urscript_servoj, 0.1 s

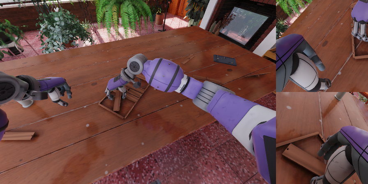R joints 75 34 -50 93 70 -67 -27, 537 -69 27, 0 0 -100, 39 92 1, 46, tips 15 17 124, 23 77 126, 6 78 125, -10 40 66. L joints 71 38 -34 119 45 -88 24, 519 128 132, 0 0 -100, -91 42 0, 9, tips 15 -29 125, 15 -64 125, 6 -43 74, -10 -40 66. Torso joints 366. Base. Head -23 50. Camera 176 -30 480, 59 -25 -77, -39 -92 0
servoj([1.3177, 0.5873, -0.8681, 1.6172, 1.2160, -1.1614, -0.4726]) # right
rq_move(134) # right
set_thumb([0.015, 0.017, 0.124]) # right
set_index([0.023, 0.077, 0.126]) # right
set_middle([0.006, 0.078, 0.125]) # right
set_ring([-0.010, 0.040, 0.066]) # right
servoj([1.2325, 0.6635, -0.5896, 2.0774, 0.7871, -1.5434, 0.4154]) # left
rq_move(230) # left
set_thumb([0.015, -0.029, 0.125]) # left
set_index([0.015, -0.064, 0.125]) # left
set_middle([0.006, -0.043, 0.074]) # left
set_ring([-0.010, -0.040, 0.066]) # left
set_torso([0.366])
set_base([0.000, 0.000, 0.0000])
set_head([-0.4039, 0.8727])

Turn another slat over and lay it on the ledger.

servoj([1.3119, 0.5845, -0.8696, 1.6058, 1.2140, -1.1524, -0.4832]) # right
rq_move(133) # right
set_thumb([0.015, 0.016, 0.124]) # right
set_thumb([0.015, -0.030, 0.124]) # left
set_index([0.016, -0.064, 0.125]) # left
set_ring([-0.010, -0.040, 0.065]) # left
